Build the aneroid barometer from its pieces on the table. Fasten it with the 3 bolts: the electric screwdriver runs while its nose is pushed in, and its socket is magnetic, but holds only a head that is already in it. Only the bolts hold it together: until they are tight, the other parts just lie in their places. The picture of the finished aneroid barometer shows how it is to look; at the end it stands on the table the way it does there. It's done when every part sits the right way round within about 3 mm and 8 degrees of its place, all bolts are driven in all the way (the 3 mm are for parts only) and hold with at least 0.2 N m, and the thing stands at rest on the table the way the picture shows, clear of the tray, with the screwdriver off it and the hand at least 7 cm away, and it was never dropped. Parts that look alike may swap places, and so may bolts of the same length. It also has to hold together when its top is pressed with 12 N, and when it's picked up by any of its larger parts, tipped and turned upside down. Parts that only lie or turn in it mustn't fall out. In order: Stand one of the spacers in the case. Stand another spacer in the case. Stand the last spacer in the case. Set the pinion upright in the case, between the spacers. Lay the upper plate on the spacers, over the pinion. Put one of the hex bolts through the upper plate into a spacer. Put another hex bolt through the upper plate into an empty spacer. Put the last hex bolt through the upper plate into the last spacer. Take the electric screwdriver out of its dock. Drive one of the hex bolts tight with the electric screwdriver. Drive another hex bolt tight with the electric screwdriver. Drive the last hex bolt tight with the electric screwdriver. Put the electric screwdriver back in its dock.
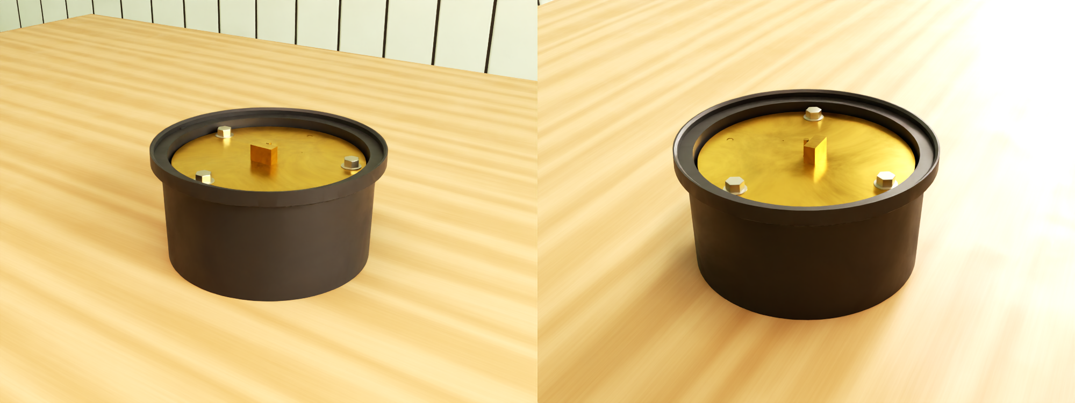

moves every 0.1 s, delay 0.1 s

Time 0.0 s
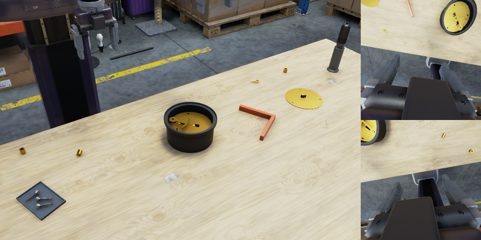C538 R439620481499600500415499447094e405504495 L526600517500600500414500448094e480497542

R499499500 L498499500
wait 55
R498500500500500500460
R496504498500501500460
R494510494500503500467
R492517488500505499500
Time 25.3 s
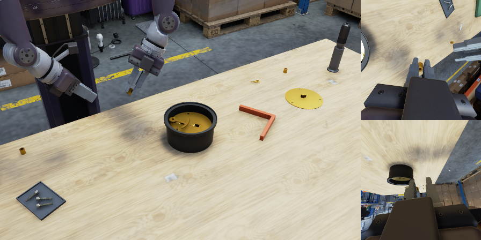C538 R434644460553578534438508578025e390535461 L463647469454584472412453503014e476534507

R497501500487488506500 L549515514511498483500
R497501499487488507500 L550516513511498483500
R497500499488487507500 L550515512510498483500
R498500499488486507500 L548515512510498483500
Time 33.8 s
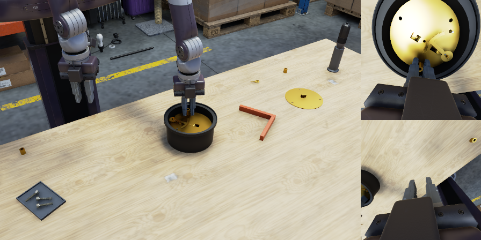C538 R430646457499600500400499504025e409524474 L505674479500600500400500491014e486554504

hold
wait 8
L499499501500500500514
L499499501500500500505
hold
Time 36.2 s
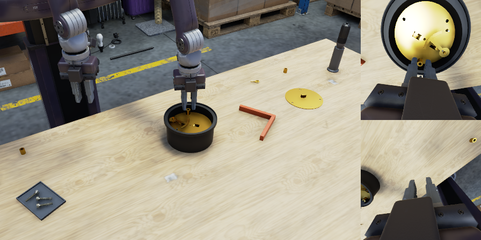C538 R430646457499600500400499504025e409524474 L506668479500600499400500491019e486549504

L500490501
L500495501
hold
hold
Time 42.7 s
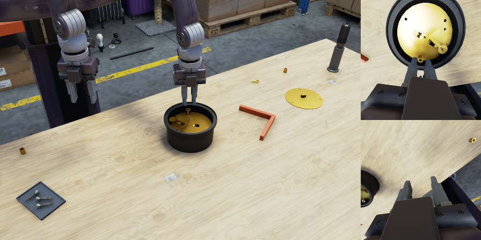C538 R429646457499600500400499505046e409524474 L506664479500600500400500491019e486545505

R473511497500506500500
R465516495500508500500
R459519493500510500500
R456521492500511500500
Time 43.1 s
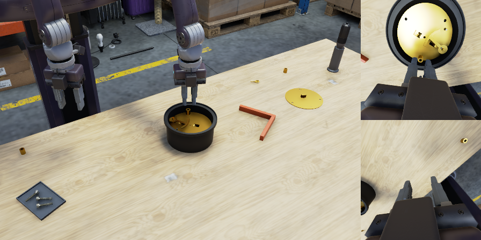C538 R418652455499600501401499515046e405526469 L506664479500600500400500491019e486545505

R456521493500511500500
R455521494499510500500e479518472
R454521495499510500500
R455522496500511500500
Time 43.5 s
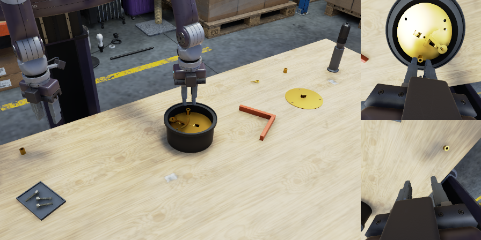C538 R399661452499600501404499529046e397533459 L506664479500600500400500491019e486545505

R457524496500511500500
R462522496499509500500
R468520495499508500500 L499499501
R476518496499506501500
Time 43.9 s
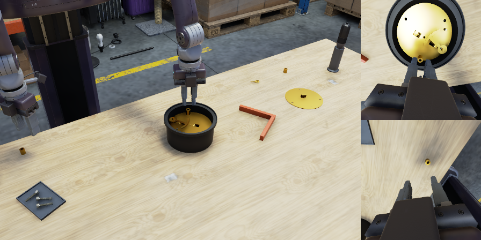C538 R383671450500600501410500543046e384542449 L506664479500600500400500491019e486545505

R483517498500504501500
R491513500
R496509500
hold
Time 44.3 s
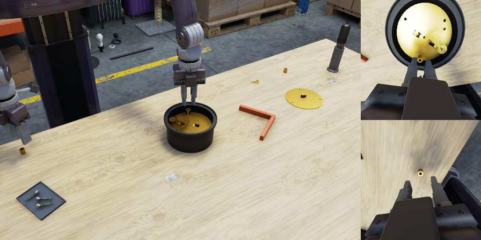C538 R377677449500600502412499547046e377550446 L506664479500600500400500491019e486545505

hold
hold
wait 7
R500500501
hold
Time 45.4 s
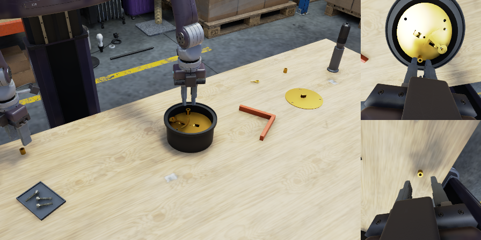C538 R377678449500600501412499547046e377551446 L506664479500600500400500491019e486545505

hold
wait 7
R500499501500500500480
R499503501
R499508501
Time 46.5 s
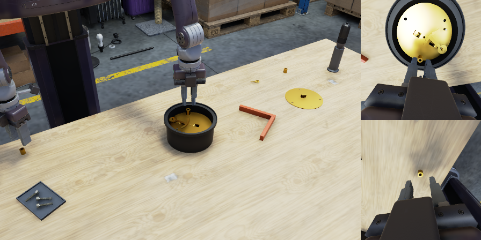C538 R377678449500600501412499547026e377551446 L506664479500600500400500491019e486545505

R498514502
R499517503
R499515502
R500510501
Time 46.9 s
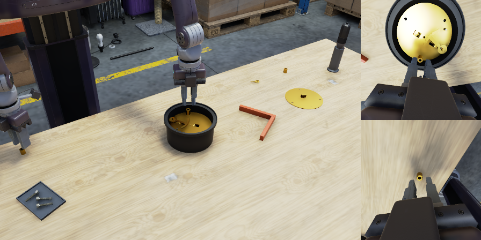C538 R377683450500600502412499547026e377557445 L506664479500600500400500491019e486545505

R500504501
hold
R500499501499501500474
hold
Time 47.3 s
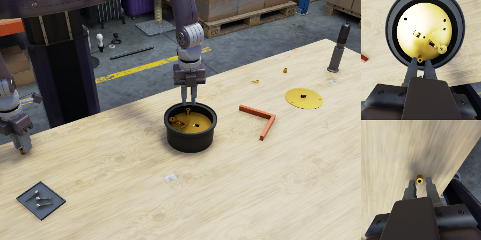C538 R377686450500600501412499547026e377559445 L506664479500600500400500491019e486545505

R499500501500500500500
hold
hold
hold
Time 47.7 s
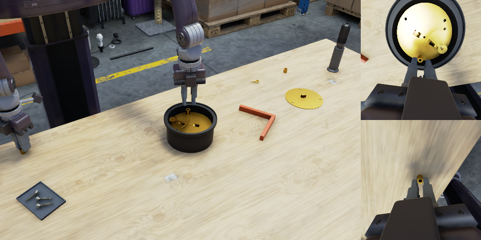C538 R377686450500600501412499548014e377559445 L506664479500600500400500491019e486545505

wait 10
R500498500
R500494500
R500487500
R500480501
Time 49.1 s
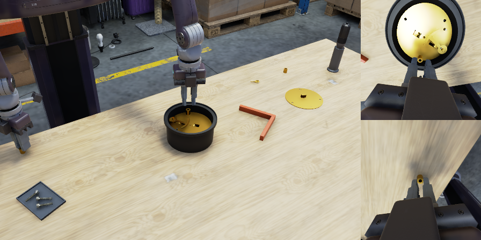C538 R377685450500600501412499548014e377558445 L506664479500600500400500491019e486545505

R500475501
R501473501
R501477500
R500484500
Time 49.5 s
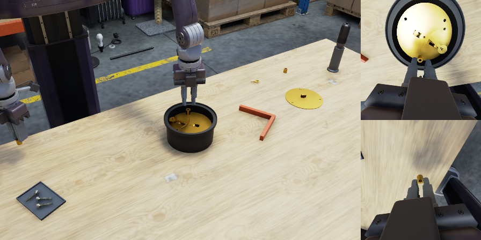C538 R377675450500600501412499548014e377549446 L506664479500600500400500491019e486545505

R499490500
hold
hold
hold
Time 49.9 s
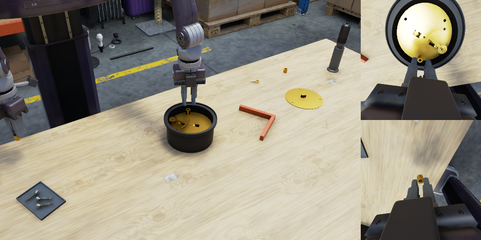C538 R377671449500600501412499548014e377544447 L506664479500600500400500491019e486545505

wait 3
B500502500
B502510500
B505522500
B507535501
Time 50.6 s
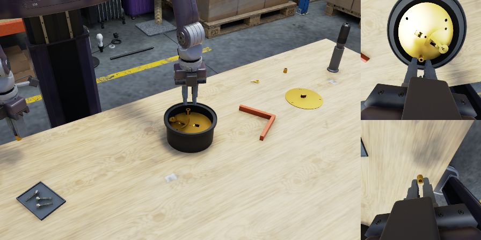C538 R379672450500600501412500548014e378545447 L507664480501600500400501491019e487545505

B509545501
B510554501
B512561501
B513565501
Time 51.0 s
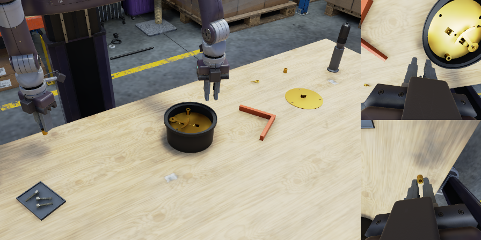C538 R399671457500600501412499547014e396544454 L527664487500600500400500491019e504545512

B513566501
B512564501
B512561501
B511555501
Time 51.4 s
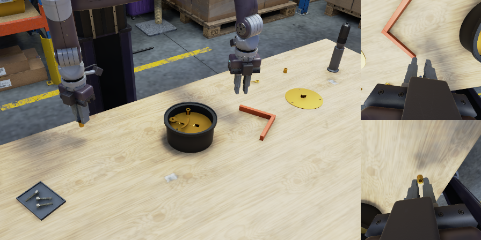C538 R425671467499600501412499547014e421545463 L553664497500600500400500490019e530545521

B509546501
B507535501
L497498500500500499500 B505523501
B502511500
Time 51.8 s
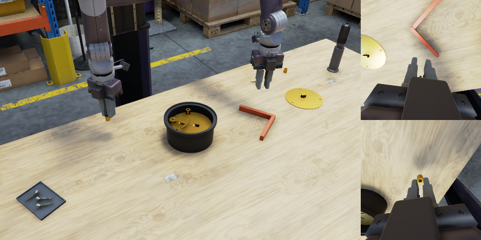C538 R443671473499600501412499547014e440545470 L571664504500600500400500490019e549545529

hold
L497498500
hold
hold
